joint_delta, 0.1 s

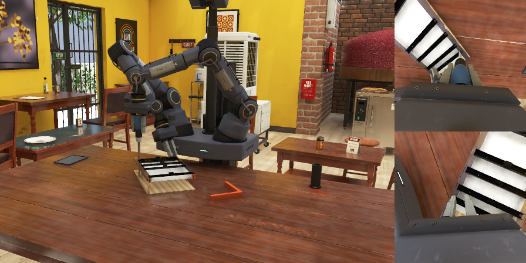R joints 13 38 28 142 57 -12 56, 296 -42 90, 14 48 -87, 96 -27 0, 20. L joints -36 54 21 78 -31 70 -113, 398 -151 207, -1 0 -100, 2 -100 0, 34. Torso joints 506. Base. Camera 1743 776 535, -88 -42 -20, -44 90 2

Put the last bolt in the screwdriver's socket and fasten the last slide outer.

R500499500500501500500500 L498500500502500499502490 B500500500
